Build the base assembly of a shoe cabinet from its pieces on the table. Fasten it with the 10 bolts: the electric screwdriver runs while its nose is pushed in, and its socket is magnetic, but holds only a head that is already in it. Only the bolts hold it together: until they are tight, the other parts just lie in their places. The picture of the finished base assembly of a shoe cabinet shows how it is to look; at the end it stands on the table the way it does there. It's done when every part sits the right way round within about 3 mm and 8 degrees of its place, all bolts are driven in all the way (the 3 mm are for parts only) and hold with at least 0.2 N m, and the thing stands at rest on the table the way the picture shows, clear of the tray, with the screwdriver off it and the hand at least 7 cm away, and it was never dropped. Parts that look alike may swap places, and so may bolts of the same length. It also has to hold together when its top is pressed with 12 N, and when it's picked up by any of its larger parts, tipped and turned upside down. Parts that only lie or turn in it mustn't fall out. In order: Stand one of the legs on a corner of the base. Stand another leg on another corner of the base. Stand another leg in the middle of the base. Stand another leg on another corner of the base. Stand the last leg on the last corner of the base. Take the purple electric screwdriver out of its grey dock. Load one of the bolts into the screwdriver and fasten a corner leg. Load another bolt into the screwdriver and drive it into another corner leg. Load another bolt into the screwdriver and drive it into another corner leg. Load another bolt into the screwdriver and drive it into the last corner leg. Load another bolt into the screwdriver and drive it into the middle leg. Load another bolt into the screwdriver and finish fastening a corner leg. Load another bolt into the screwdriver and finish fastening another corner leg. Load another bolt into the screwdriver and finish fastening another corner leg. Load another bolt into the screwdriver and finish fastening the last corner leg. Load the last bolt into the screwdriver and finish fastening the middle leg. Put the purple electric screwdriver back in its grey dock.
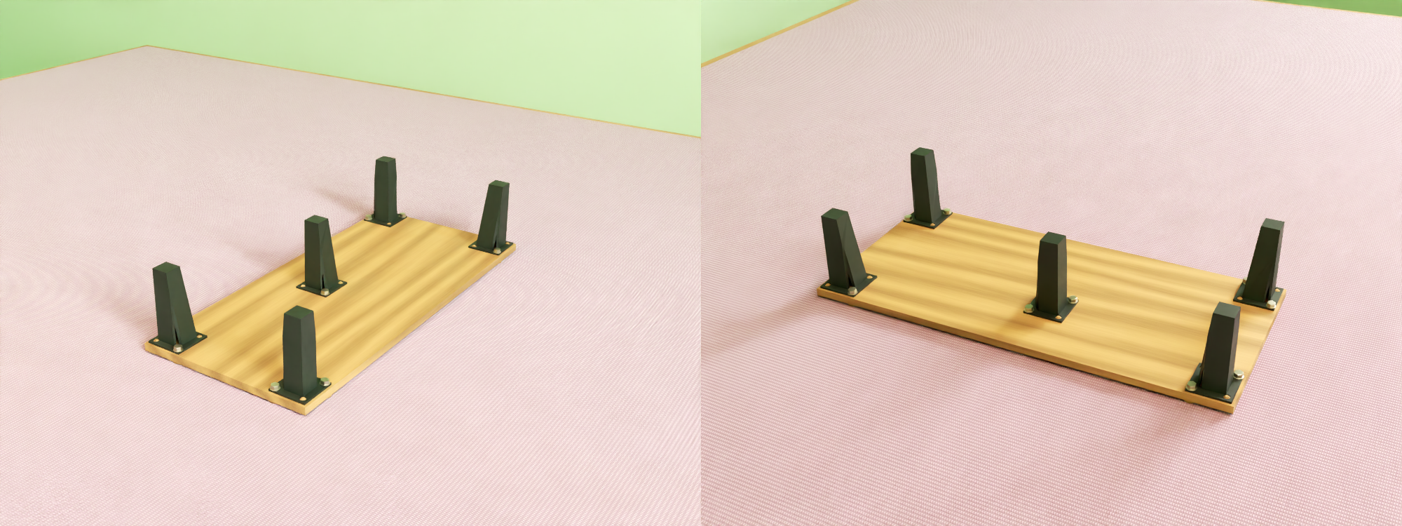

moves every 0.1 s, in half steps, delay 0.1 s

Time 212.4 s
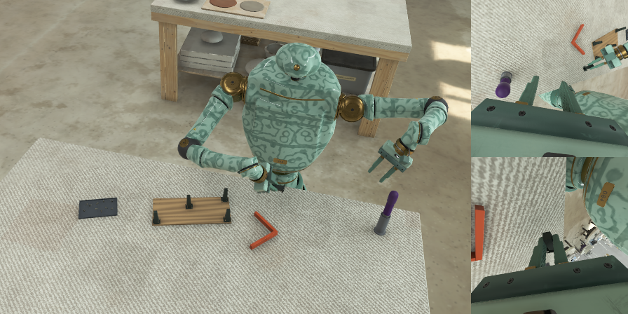C540 R557834603551579533517453587015e468804626 L645786571453588497423461550042e709752634

R391486525518518531500
R391488525516518532500
R388492521517518534500
R385496518517516535500
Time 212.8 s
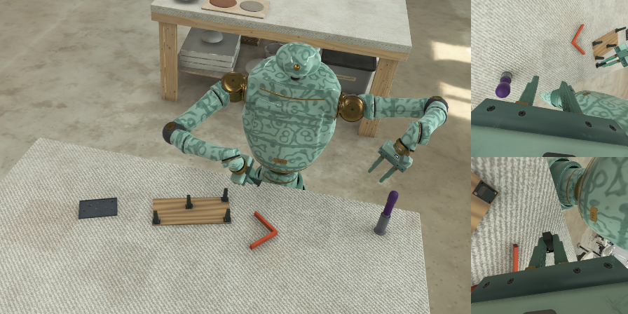C540 R534831608538585536540449577015e455791634 L645786571453588497423461550042e709752633

R383500514517516535500e462454536
R382504510515516536500
R379506507518516539500
R380508502518516539500
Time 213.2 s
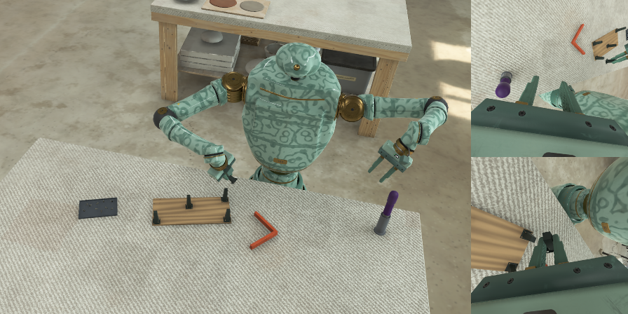C540 R509831611521588543561454564015e448782641 L645786571453588497423461550042e709752633

R385514495518518541500
R388520491520520541500
R390524480522522543500
R397526471522522543500
